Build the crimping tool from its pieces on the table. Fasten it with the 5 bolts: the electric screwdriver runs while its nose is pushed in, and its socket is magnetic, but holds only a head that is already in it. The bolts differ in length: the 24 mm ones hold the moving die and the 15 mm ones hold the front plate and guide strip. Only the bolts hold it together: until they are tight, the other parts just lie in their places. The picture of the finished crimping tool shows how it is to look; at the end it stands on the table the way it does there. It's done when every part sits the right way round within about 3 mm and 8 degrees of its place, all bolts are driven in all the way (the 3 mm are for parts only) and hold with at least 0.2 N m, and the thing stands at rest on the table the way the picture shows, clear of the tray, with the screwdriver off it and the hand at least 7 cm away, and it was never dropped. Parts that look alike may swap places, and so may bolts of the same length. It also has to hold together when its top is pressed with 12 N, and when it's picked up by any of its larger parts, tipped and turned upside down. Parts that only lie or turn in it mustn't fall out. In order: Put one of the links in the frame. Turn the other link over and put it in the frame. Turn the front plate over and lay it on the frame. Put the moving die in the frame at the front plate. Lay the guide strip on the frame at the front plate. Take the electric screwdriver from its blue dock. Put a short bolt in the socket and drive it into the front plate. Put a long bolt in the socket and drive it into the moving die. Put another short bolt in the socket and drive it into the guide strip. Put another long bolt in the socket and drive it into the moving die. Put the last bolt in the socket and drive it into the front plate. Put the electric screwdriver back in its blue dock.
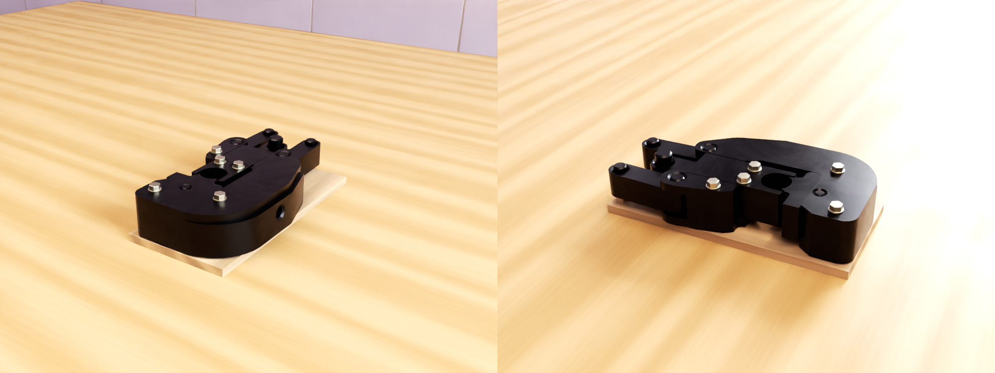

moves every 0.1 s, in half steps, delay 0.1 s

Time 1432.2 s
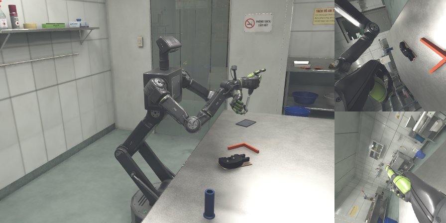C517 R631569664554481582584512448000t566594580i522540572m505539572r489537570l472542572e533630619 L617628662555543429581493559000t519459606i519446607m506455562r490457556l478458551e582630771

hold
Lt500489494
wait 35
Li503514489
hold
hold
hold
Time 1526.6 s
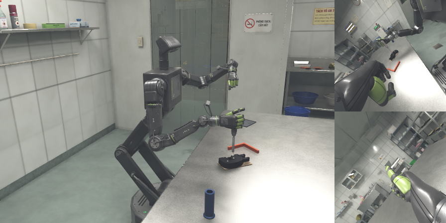C517 R603616615592495539538491408000t565595580i522540572m505539572r489537570l472542572e483658625 L610612745495598480519521596004t518467606i518439608m507456574r490459566l479461560e569609813

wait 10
R498498498
R498500500
R498502500
R496504499
hold
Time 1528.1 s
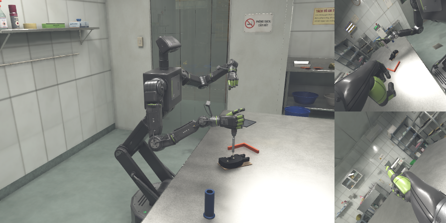C517 R603616615592495539538491408000t565595580i522540572m505539572r489537570l472542572e483658626 L610612745495598480519521596004t518467606i518439608m507456574r490459566l479461560e569609813

R494500499
R494500499e494498491
R494500499
R493500497
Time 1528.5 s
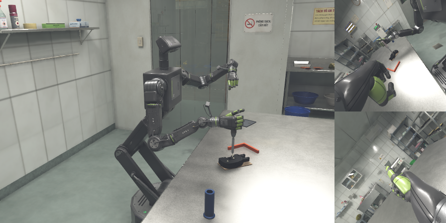C517 R602617615592495539538491408000t565595580i522540572m505539572r489537570l472542572e482658625 L610612745495598480519521596004t518467606i518439608m507456574r490459566l479461560e569609813

R493500497
R493500497
R494498499
R494498499
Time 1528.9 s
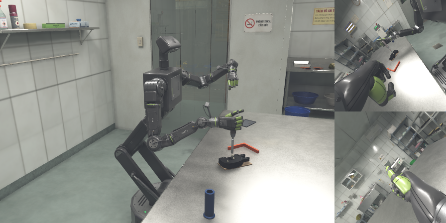C517 R602618615592494539538491408000t565595580i522540572m505539572r489537570l472542572e480658625 L610612745495598480519521596004t518467606i518439608m507456574r490459566l479461560e569609813

R492498500
hold
R498500498
R504500499
